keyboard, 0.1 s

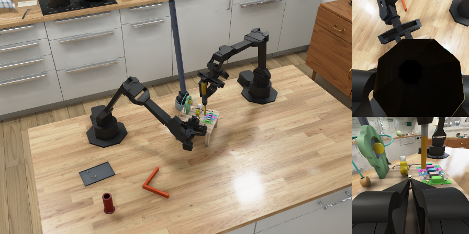R 89 1195 1458, 32 27 91, 94 2 -34, 2. L 123 1065 1486, -33 90 -29, -67 0 75, 28. Camera 1310, -1 63 78, 100 1 0

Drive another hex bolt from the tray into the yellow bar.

R> x2 L> x5
